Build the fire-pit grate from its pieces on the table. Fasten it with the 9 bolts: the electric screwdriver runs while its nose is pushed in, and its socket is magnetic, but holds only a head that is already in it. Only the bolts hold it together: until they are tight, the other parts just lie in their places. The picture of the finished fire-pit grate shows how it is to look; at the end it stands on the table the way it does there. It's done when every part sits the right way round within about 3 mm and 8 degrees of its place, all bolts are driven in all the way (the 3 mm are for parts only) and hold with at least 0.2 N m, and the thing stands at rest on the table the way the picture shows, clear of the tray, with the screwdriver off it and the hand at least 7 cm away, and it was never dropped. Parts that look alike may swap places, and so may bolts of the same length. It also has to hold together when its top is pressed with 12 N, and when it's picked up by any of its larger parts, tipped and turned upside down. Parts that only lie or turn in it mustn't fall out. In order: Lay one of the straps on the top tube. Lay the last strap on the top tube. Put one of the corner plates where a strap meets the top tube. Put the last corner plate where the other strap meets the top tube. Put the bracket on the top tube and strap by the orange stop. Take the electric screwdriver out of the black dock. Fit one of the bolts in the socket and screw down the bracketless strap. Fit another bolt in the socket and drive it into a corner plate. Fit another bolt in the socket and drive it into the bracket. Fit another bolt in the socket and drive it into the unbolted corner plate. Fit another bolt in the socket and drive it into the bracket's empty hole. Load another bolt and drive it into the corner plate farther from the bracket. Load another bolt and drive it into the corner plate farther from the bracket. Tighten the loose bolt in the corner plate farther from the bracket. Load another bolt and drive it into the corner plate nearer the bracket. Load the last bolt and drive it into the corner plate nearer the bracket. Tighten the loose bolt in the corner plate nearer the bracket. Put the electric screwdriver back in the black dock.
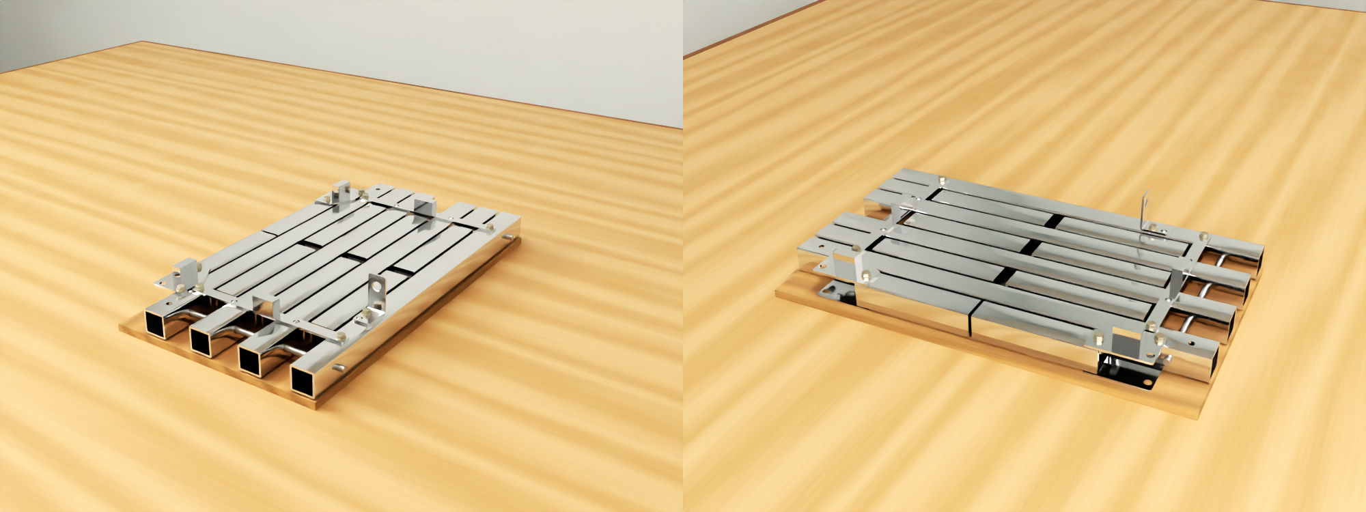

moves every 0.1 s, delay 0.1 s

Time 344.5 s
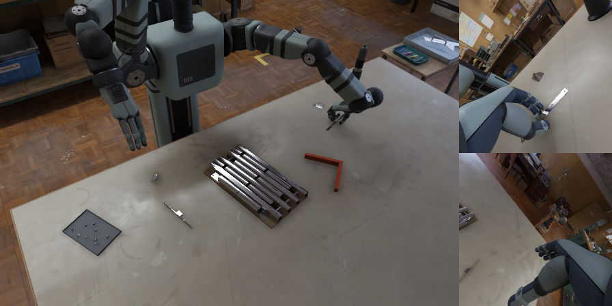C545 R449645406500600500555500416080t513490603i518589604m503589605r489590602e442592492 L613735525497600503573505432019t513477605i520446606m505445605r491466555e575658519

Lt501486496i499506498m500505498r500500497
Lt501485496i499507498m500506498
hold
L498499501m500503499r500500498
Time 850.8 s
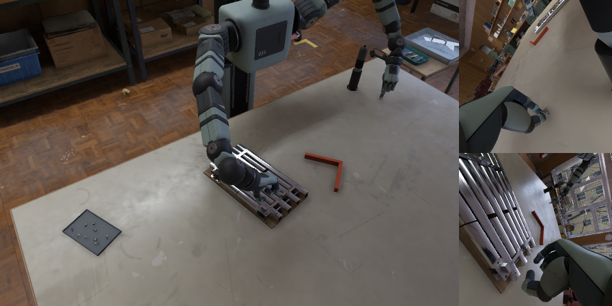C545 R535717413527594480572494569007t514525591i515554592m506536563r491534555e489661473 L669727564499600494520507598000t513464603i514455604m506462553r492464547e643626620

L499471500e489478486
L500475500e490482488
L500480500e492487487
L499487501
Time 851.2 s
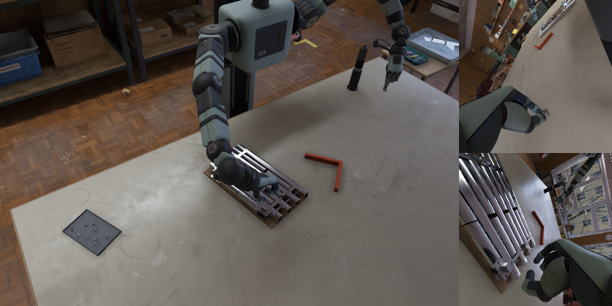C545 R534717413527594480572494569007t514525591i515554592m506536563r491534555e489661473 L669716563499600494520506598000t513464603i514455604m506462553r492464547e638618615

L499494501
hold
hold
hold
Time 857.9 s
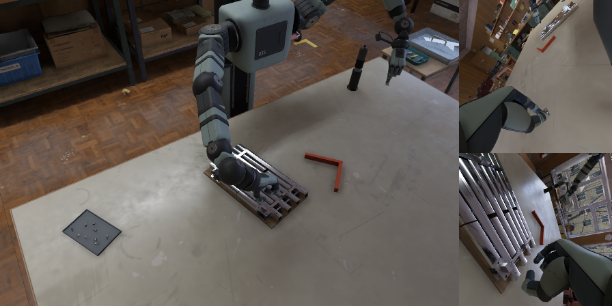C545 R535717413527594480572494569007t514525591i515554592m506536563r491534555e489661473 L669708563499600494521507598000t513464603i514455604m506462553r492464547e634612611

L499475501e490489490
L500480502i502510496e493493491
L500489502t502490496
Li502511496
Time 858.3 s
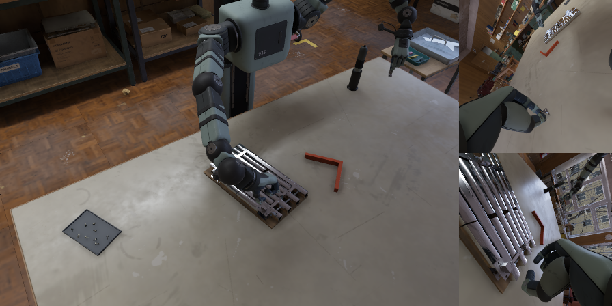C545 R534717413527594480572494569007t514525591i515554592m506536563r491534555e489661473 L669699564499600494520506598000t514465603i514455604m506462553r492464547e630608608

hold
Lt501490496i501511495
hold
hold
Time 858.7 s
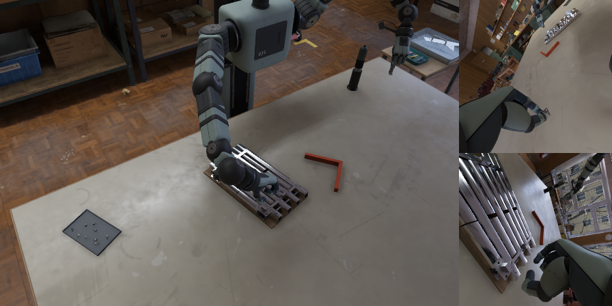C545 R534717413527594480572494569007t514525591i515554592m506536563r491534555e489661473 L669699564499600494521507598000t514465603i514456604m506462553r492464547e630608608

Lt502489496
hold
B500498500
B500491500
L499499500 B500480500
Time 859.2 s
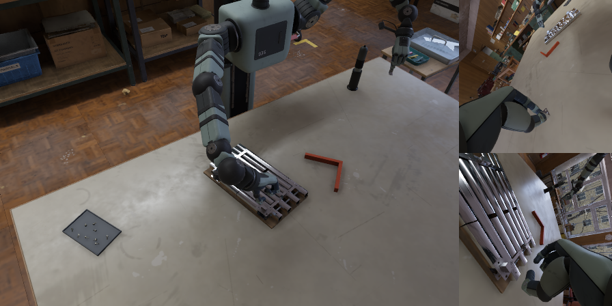C545 R533716412527594480572494569007t514525591i515554592m506536563r491534555e488661472 L667699563498600493521507598000t514465604i514456604m506462553r492464547e629608607

B500468499
B500458499
B500448499
B500441499
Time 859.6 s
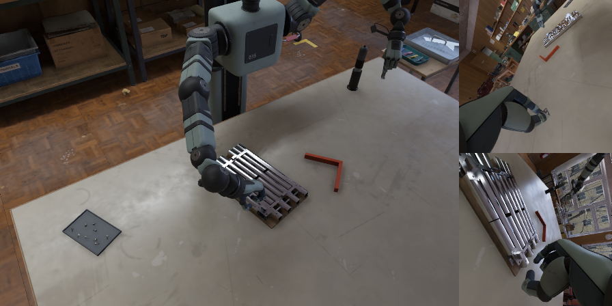C545 R519717403527594480573494569007t514525591i515554592m506536563r491534555e474662464 L654699553499600494521507598000t514465604i514456604m506462553r492464547e615608598

B500436498
B499434498
B499432498
B500434499
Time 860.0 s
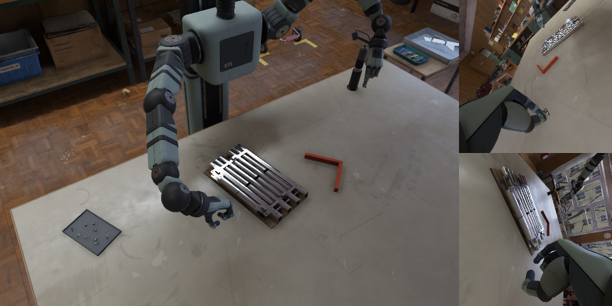C545 R495717388527594480573494568007t514525591i515554592m506536563r491534555e450661449 L630699538499600494521506597000t514465604i514456604m506462553r492464547e592608583

B500438499
B500445499
B500453498
B500463499
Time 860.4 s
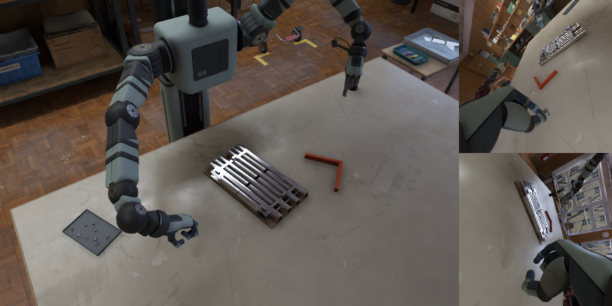C545 R474717375527594480573493568007t514525591i515554592m506536563r491534555e429661436 L610698524499600494522506597000t514465604i514456604m506462553r492464547e572608569

B500474499
Lt501489496 B500486500
hold
hold
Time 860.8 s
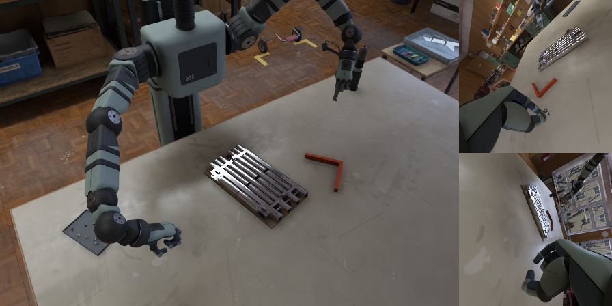C545 R468717371527594480573494568007t514525591i515554592m506536563r491534555e423661432 L604699520499600494522506597000t513465604i514456604m506462553r492464547e566608566

hold
hold
hold
hold
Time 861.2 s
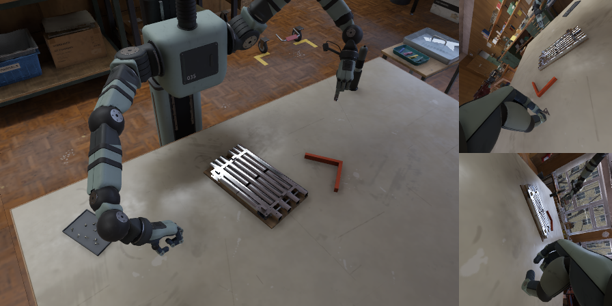C545 R468717372527594480573494568007t514525591i515554592m506536563r491534555e423661432 L604699521499600494522506597000t513465604i514456604m506462553r492464547e566608566

hold
hold
hold
hold
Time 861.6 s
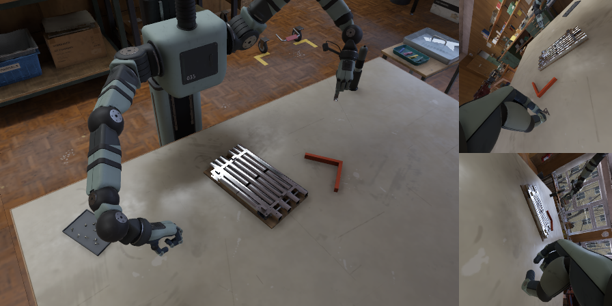C545 R468717372527594480573494568007t514525591i515554592m506536563r491534555e423661432 L604699521499600494522507597000t513465604i514456604m506462553r492464547e566608566

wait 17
Li502510496
hold
hold
Li502511495
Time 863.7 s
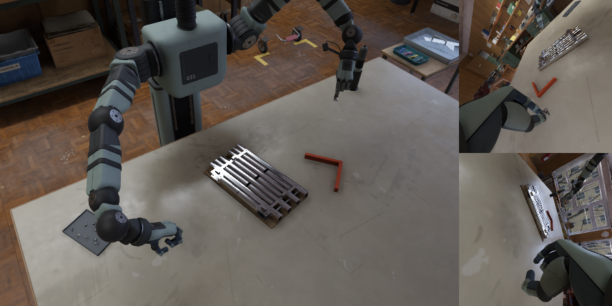C545 R468717372527594480573494568007t514525591i515554592m506536563r491534555e423661432 L604699521499600494522507597000t513464604i514455604m506462553r492464547e566608566

hold
hold
hold
Lt502489495
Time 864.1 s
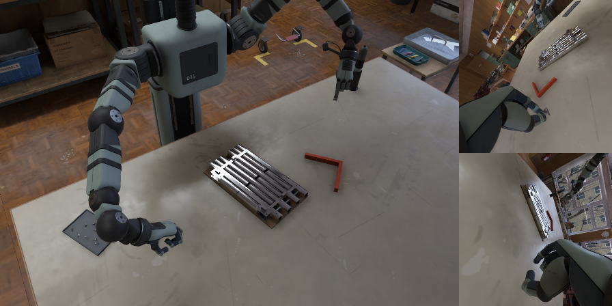C545 R468717372527594480573494568007t514525591i515554592m506536563r491534555e423661432 L604699521499600494522507597000t513464604i515455604m506462553r492464547e566608566

hold
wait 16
Lt502489496
hold
hold
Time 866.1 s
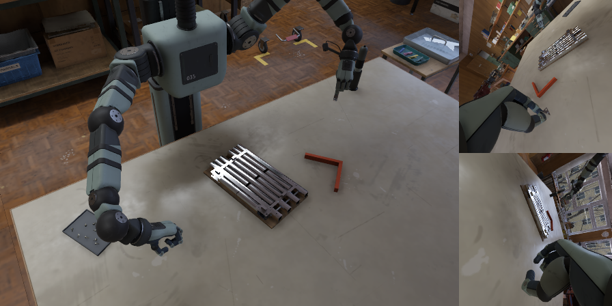C545 R468717372527594480573494568007t514525591i515554592m506536563r491534555e423661432 L604699521499600494522507597000t514464603i515455604m506462553r492464547e566608566

hold
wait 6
Lt503489496
hold
hold
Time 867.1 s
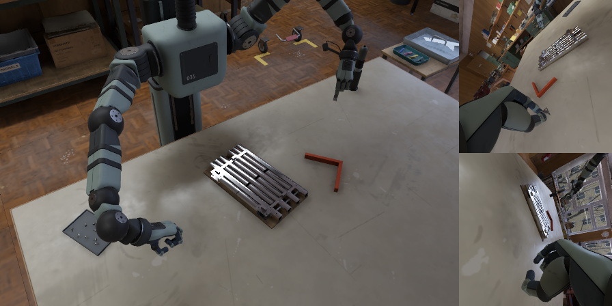C545 R468717372527594480573494568007t514525591i515554592m506536563r491534555e423661432 L604699521499600494522507597000t515464604i515455604m506462553r492464547e566608566

hold
hold
hold
Lt502489495
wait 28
Lt501489496
hold
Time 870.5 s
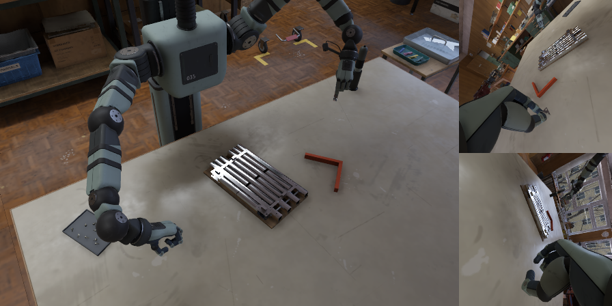C545 R468717372527594480573494568007t514525591i515554592m506536563r491534555e423661432 L604699521499600494522507597000t515464603i515455604m506462553r492464547e566608566

hold
Lt502489496
hold
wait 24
L497493497501498500500
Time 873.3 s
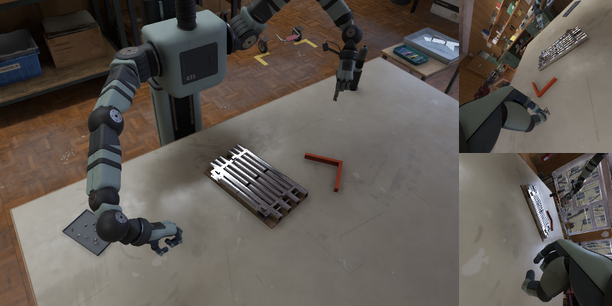C545 R468717372527594480573494568007t514525591i515554592m506536563r491534555e423661432 L604699521499600494521506597000t514464604i515455604m506462553r492464547e566608566

L493485492503496501500e488490483
L484487480506492501500
L476499467509487501500
L471507458512482501500
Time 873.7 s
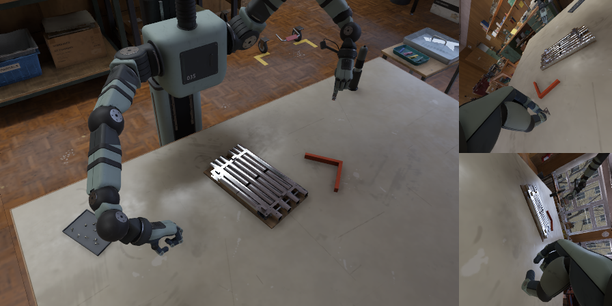C545 R468716372527594480573494568007t514525591i515554592m506536563r491534555e423661432 L599695513497600501510499599000t514464604i515455604m506462553r492464547e558603555

L470512457513479500500
L469513456512476498500
L468513455510475496500
L468513456507475495500
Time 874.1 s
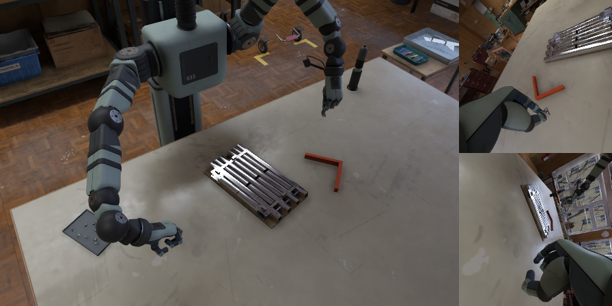C545 R468717371527594480573494568007t514525591i515554592m506536563r491534555e423661432 L586701494496598518477482596000t514464604i515455604m506462553r492464547e542600535

L468512457504475493500
L468513458500477492500e460509469
L469513459496479491500e473509479
L470513459493481492500e485510483
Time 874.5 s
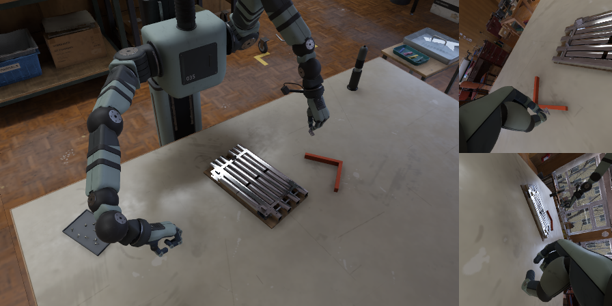C545 R468717371527594480573493568007t514525591i515554592m506536563r491534555e423661432 L573707476500598519446484582000t514464604i515455604m506462553r492464547e525603521

L470513457490484493500e491513482
L469512458489487495500e498515481
L469512461488490496500e503517480
L473513466489492498500e508519480
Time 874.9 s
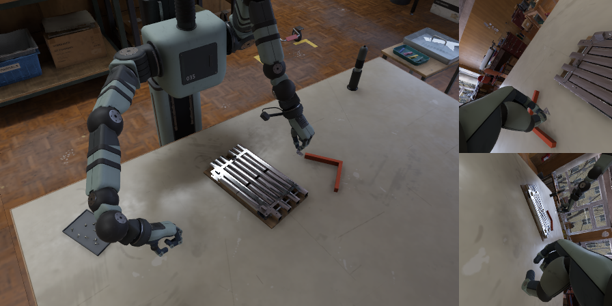C545 R468717371527594480573494568007t514525591i515554592m506536563r491534555e423661432 L558713455506600503429502570000t514464604i515455604m506462553r492464547e524609514

L477514471491494499500e510522480
L484516479493496500500e512522482
L490519487495498500500e512522484
L496519495e512520487
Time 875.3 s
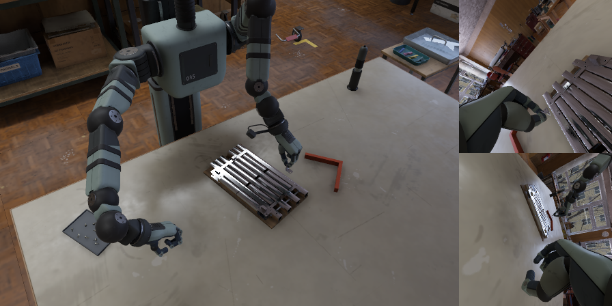C545 R468717371527594480573494568007t514525591i515554592m506536563r491534555e423661432 L552721447506600495425508566000t514464604i515455604m506462553r492464547e528617507

L498516499
L499509501e507510493
hold
L501500501
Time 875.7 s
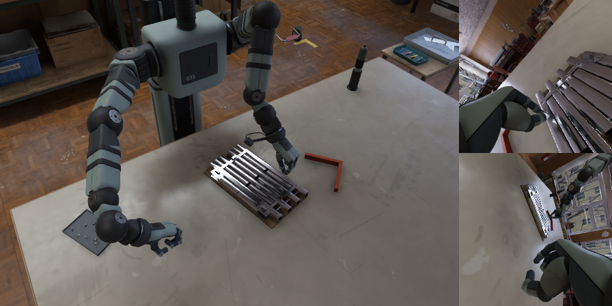C545 R468717371527594480573494568007t514525591i515554592m506536563r491534555e423661432 L552724447506600495425508566000t514464604i515455604m506462553r492464547e531621505

hold
hold
hold
Lt503489495
hold
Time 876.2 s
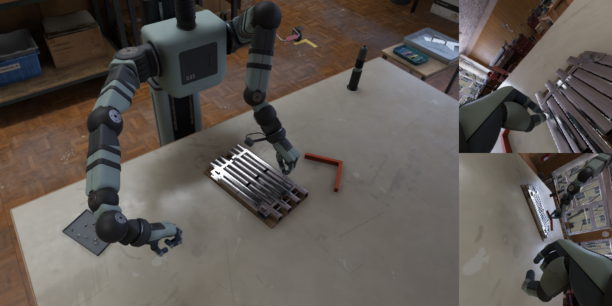C545 R468717371527594480573494568007t514525591i515554592m506536563r491534555e423661432 L552724446506600495425508566000t514464604i515455604m506462553r492464547e531621504

hold
Lt502489496
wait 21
Lt501489495
hold
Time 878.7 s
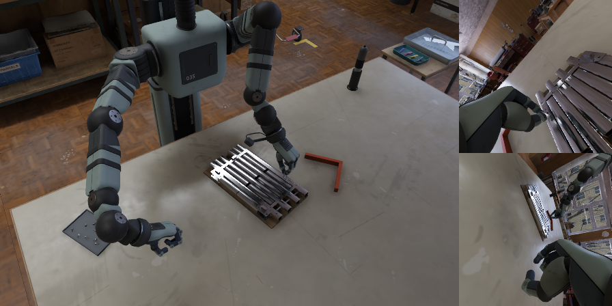C545 R468717371527594480573494568007t514525591i515554592m506536563r491534555e423661432 L552724446506600495425508566000t515464604i515456604m506462553r492464547e531621504

Li501510496
hold
hold
hold
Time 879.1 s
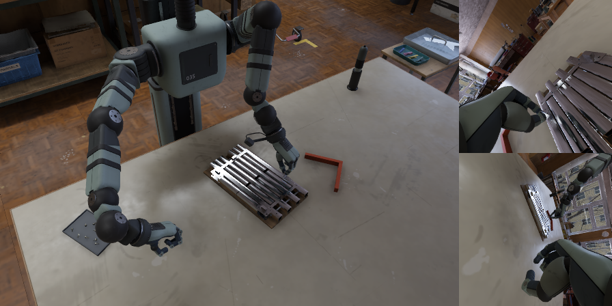C545 R468717371527594480573494568007t514525591i515554592m506536563r491534555e423661432 L552724446506600495425508566000t514464603i514455604m506462553r492464547e531621504

hold
hold
hold
hold
Lt502490496
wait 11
Li502511495
hold
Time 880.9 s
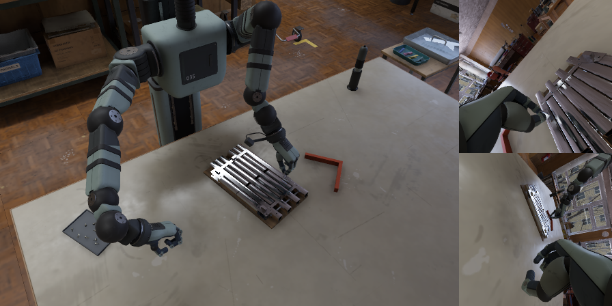C545 R468717371527594480573494568007t514525591i515554592m506536563r491534555e423661432 L552724446506600495425508566000t514464603i515455604m506462553r492464547e531621504

hold
hold
Li500511495
hold
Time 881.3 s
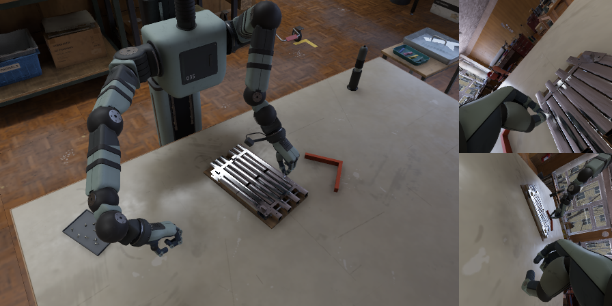C545 R468717371527594480573494568007t514525591i515554592m506536563r491534555e423661432 L552724446506600495425508566000t515464603i515456604m506462553r492464547e531621504

hold
Li502510496
hold
hold
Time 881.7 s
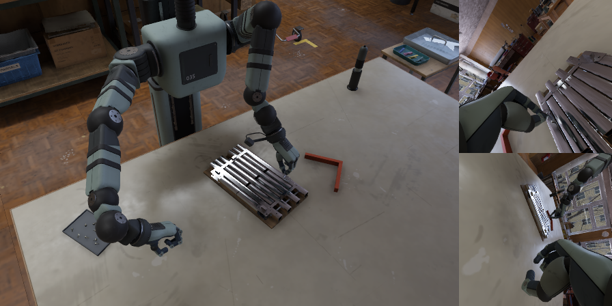C545 R468717371527594480573494568007t514525591i515554592m506536563r491534555e423661432 L552724446506600495425508566000t514464603i514455604m506462552r492464547e531621504

hold
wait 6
Lt501490496
hold
hold
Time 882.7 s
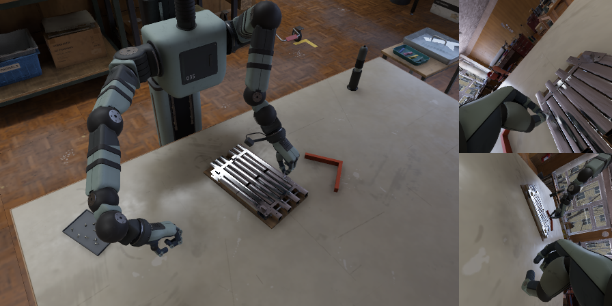C545 R468717371527594480573494568007t514525591i515554592m506536563r491534555e423661432 L552724446506600495425508566000t514464603i514455604m506462552r492464547e531621504

hold
Li502511495
hold
hold
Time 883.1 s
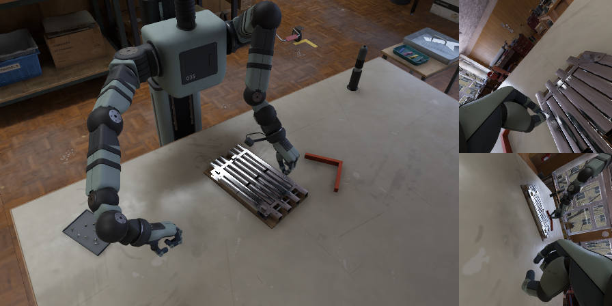C545 R468717371527594480573494568007t514525591i515554592m506536563r491534555e423661432 L552724446506600495425508566000t514464603i515456604m506462553r492464547e531621504

hold
hold
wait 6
Lt502489496
hold
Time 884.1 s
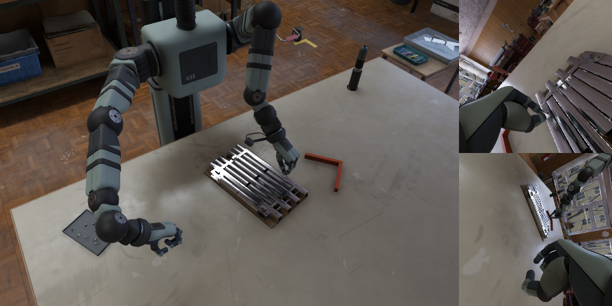C545 R468717371527594480573494568007t514525591i515554592m506536563r491534555e423661432 L552724446506600495425508566000t514464603i516456604m506462553r492464547e531621504

hold
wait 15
Lt502489495
hold
hold
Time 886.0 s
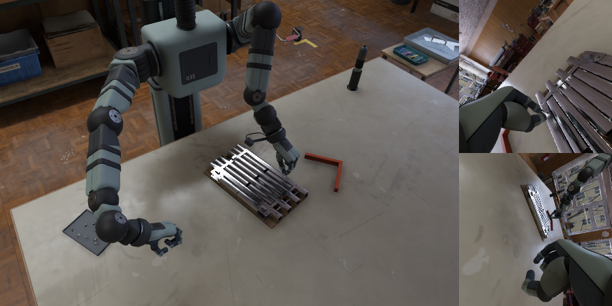C545 R468717371527594480573494568007t514525591i515554592m506536563r491534555e423661432 L552724446506600495425508566000t515464603i516456604m506462553r492464547e531621504

Lt502489496
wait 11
Lt503489495
hold
hold
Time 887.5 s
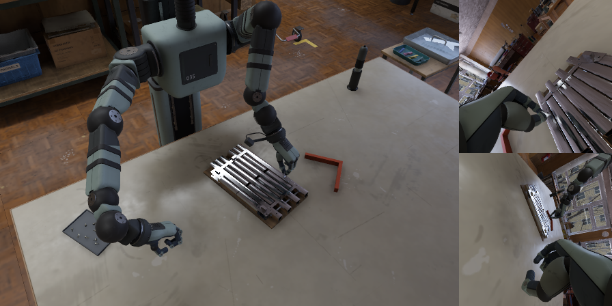C545 R468717371527594480573494568007t514525591i515554592m506536563r491534555e423661432 L552724446506600495425508566000t515464604i516456604m506462553r492464547e531621504

Lt502489496
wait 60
Lt502489495
hold
hold
hold
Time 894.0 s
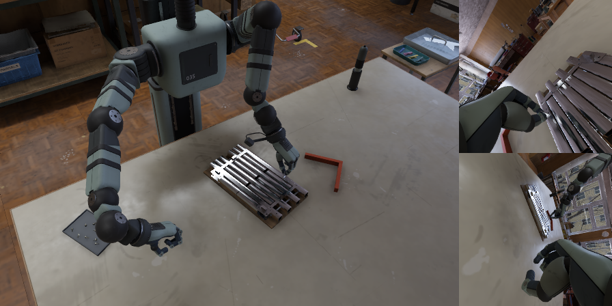C545 R468717371527594480573494568007t514525591i515554592m506536563r491534555e423661432 L552724446506600495425508566000t515464603i516456604m506462553r492464547e531621504

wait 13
L500500501500499499500e501505498
L500501501500498498500
L501501502501498498500e503507496
L500501501501499498500e506506497
L500502501
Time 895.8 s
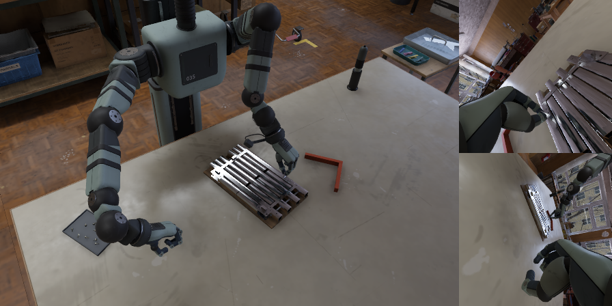C545 R468717371527594480573493568007t514525591i515554592m506536563r491534555e423661432 L552724446508600496424509564000t515464603i516456604m506462553r492464547e532623504

L500502501e508506498
L500501501
Le508505499
hold
